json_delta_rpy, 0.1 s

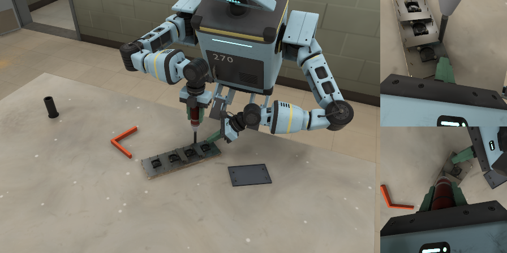R 457 -34 156, 1 0 -100, -2 100 0, 36. L 421 19 30, 27 -69 -67, -93 -35 -1, 0. Base. Camera 1352 357 921, -70 -32 -64, -42 91 0

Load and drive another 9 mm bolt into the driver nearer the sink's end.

{"right": {"position": {"x": 0.0, "y": 0.1, "z": 0.9}, "grip": 0.24}}
